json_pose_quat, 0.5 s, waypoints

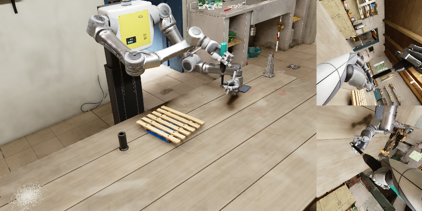R 749 137 329, 95 -17 -26, 3 87 -49, 0, tips 25 83 119, 25 78 90, 6 49 78, -12 46 76. L 692 163 175, -19 -94 28, -98 20 3, 0, tips 19 -44 122, 21 -57 124, 7 -49 67, -11 -46 61. Base. Camera 1603 -912 876, -71 50 -50, 61 79 -7
{"right": {"position": [0.749, 0.137, 0.329], "rotation": [0.572, -0.137, 0.781, -0.211], "gripper": 0.000, "thumb": [0.025, 0.083, 0.119], "index": [0.025, 0.078, 0.090], "middle": [0.006, 0.049, 0.078], "ring": [-0.012, 0.046, 0.076]}, "left": {"position": [0.692, 0.163, 0.175], "rotation": [0.627, 0.389, -0.456, 0.497], "gripper": 0.000, "thumb": [0.019, -0.044, 0.122], "index": [0.021, -0.057, 0.124], "middle": [0.007, -0.049, 0.067], "ring": [-0.011, -0.046, 0.061]}, "base": [0.000, 0.000, 0.000]}

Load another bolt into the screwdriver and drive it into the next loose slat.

{"right": {"position": [0.748, 0.136, 0.329], "rotation": [0.570, -0.137, 0.782, -0.211], "thumb": [0.028, 0.096, 0.109], "index": [0.025, 0.075, 0.088], "middle": [0.006, 0.049, 0.074], "ring": [-0.012, 0.047, 0.074]}, "left": {"position": [0.693, 0.165, 0.173], "rotation": [0.626, 0.390, -0.457, 0.497], "thumb": [0.019, -0.043, 0.122], "index": [0.021, -0.058, 0.124], "middle": [0.007, -0.048, 0.068]}, "base": [-0.001, 0.000, 0.000]}
